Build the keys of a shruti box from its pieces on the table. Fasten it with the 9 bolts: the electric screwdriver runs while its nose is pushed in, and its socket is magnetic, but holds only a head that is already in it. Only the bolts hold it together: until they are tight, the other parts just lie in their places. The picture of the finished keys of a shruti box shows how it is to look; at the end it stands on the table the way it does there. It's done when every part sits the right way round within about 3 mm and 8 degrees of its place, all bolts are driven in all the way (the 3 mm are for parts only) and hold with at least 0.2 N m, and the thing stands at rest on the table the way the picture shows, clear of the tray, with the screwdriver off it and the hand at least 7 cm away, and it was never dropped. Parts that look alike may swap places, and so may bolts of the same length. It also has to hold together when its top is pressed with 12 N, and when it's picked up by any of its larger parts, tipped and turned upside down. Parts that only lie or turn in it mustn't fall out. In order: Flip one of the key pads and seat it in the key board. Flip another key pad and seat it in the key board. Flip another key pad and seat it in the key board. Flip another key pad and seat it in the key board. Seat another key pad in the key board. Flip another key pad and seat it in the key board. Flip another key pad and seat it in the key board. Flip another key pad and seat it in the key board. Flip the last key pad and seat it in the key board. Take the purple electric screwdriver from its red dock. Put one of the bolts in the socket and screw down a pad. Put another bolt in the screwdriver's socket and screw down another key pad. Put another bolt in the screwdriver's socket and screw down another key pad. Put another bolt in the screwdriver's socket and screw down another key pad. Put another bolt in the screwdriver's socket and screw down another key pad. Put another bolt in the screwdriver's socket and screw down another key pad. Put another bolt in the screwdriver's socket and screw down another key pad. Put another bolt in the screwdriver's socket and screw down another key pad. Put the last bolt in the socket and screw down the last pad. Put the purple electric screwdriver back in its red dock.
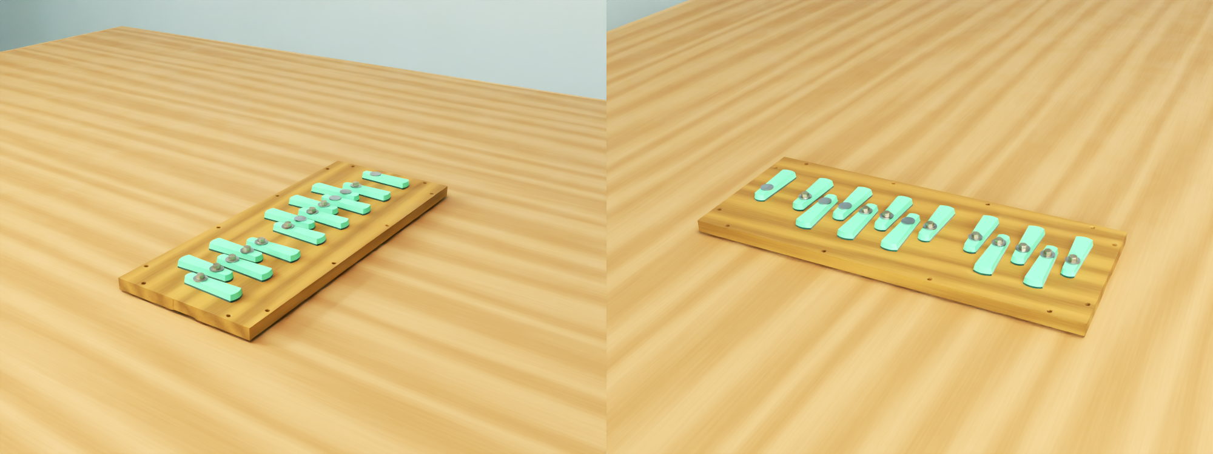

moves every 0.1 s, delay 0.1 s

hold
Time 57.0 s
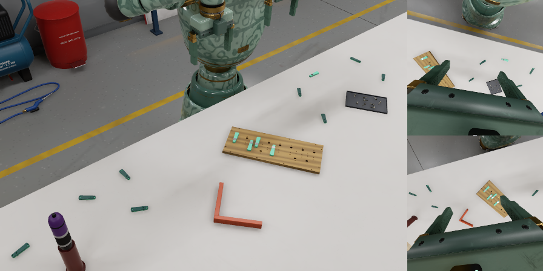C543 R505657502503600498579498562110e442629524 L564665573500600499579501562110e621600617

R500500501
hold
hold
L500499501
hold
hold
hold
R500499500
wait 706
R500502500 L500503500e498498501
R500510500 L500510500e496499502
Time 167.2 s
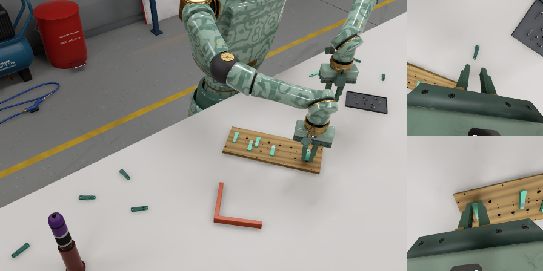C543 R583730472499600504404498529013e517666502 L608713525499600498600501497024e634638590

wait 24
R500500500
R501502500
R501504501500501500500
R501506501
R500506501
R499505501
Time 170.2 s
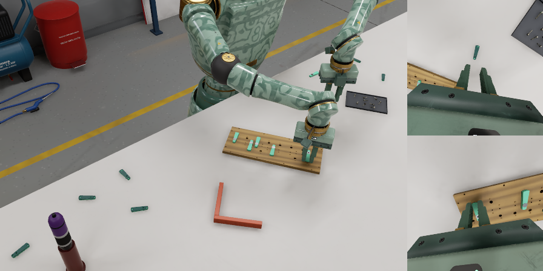C543 R584733472499600504404498529013e518668503 L608713525499600498600501497024e634638590

R499503500
R500502500
R500501501
R500501501
hold
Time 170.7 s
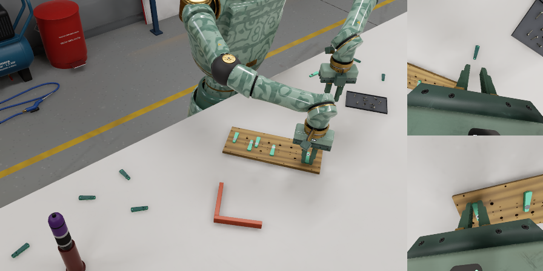C543 R583734472499600504404498529013e518668503 L608713525499600498600501497024e634638590

R500501501501500499514
R500501501501500499508
hold
hold
hold
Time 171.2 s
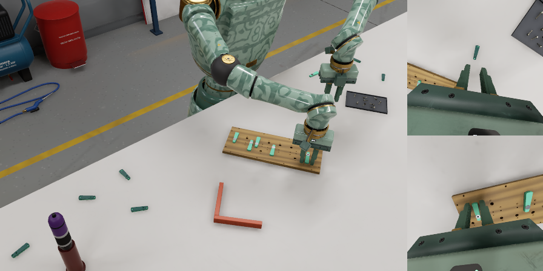C543 R584734472500600504404499529021e517669503 L608713525499600498600501497024e634638590

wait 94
R500499501 L499502500
R500497501 L499505500500500500506
R500492500 L500511501
R500487500 L500517501
R500484500 L499520501
R500481500 L499521501
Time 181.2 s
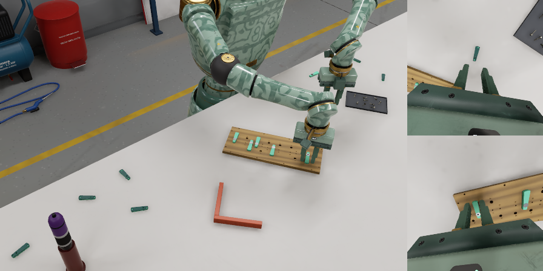C543 R584731472500600504404499529021e517666502 L608719526498600499600502497030e634642589

R500478501 L500519501
R500477501 L500516501
R500480501 L500511501
R500486500 L500507500
R500492500 L500503500
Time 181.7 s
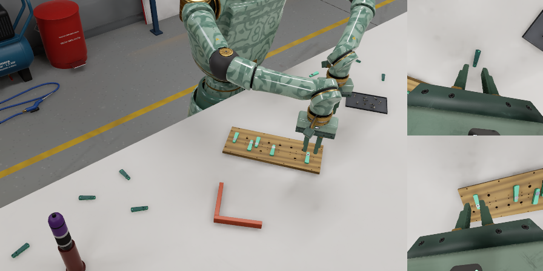C543 R584720472500600504404499529021e516662502 L608728526499600499600501497030e634647588

hold
hold
hold
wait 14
L499500501500500500497
L499502500
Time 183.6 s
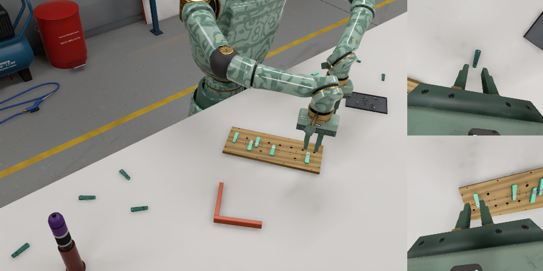C543 R584719472500600504404499529021e516661502 L608728526498600498600501497027e634647588

L499505500500500500497
L500509500
L500512501500500500497
L500513501
L500512501500500500497
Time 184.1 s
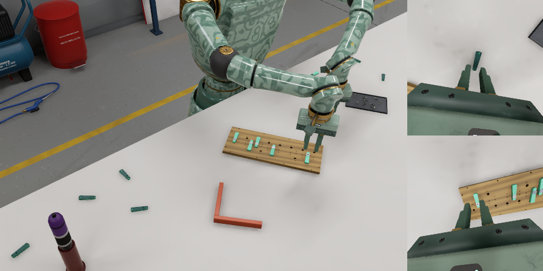C543 R584719472500600504404499529021e516661502 L608734526498600499600502497021e634651588

L500510501
L500507501
L500504500
L500502500
hold
